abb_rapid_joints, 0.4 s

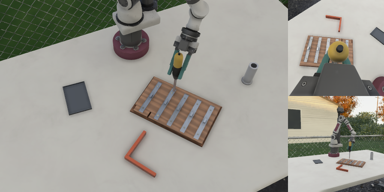R joints -33 17 128 -72 57 116, 343 39 165, 37 -51 -78, -81 -59 0, 32. Camera 942 -368 1071, -51 23 -83, 42 91 0
MoveAbsJ [-32.5,17.2,128.4,-71.6,56.5,116.0], vmax, fine, tool0;
g_MoveTo 32.5;

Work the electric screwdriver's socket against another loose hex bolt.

MoveAbsJ [-32.5,16.8,129.7,-72.0,56.1,117.0], vmax, fine, tool0;
g_MoveTo 0.0;
